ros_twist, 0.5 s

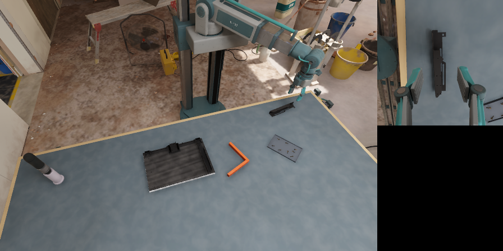R 540 332 110, 0 0 -100, 99 17 0, 51. Base. Camera 1178 -421 909, -59 14 -79, 26 96 -3

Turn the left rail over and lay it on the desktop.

twist: {linear: {x: -0.002, y: -0.079, z: -0.097}, angular: {x: 0.00, y: 0.00, z: -0.01}}
gripper: {position: 0.046}
cmd_vel: {linear: {x: 0.000, y: 0.000}, angular: {z: 0.000}}
